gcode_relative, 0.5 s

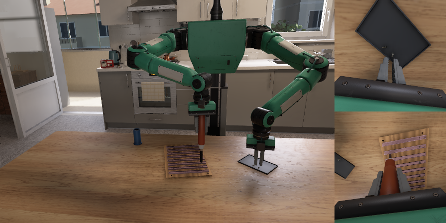R 629 -65 189, 0 0 -100, 21 -98 0, 29. L 623 182 40, 0 0 -100, 13 99 0, 10. Base. Camera 1617 -32 606, -93 -17 -32, -17 99 -4

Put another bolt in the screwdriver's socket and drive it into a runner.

T1 G91 G1 X0.0 Y0.0 Z0.0 A0.0 B0.0 C0.0 S0.0
T2 G91 G1 X2.0 Y2.9 Z-9.6 A0.0 B0.0 C-0.3 S9.8
